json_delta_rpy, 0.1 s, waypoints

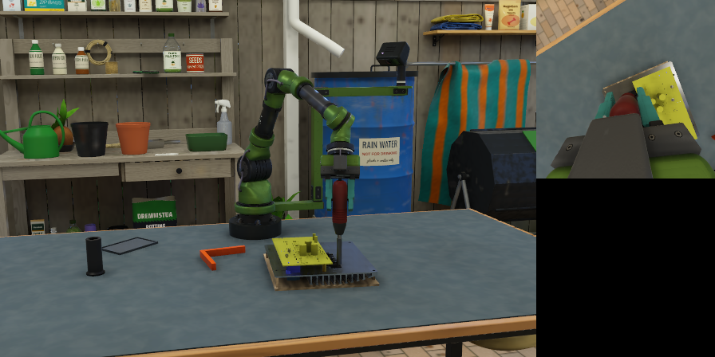R 502 124 193, 39 -13 -91, -31 -95 0, 40. Camera 1863 -316 510, -97 19 -17, 19 98 -1

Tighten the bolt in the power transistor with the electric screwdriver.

{"arm": {"position": {"x": 0.0, "y": -0.1, "z": -4.4}, "rotation": {"roll": 0.2, "pitch": -0.1, "yaw": -0.1}, "grip": 0.00}}
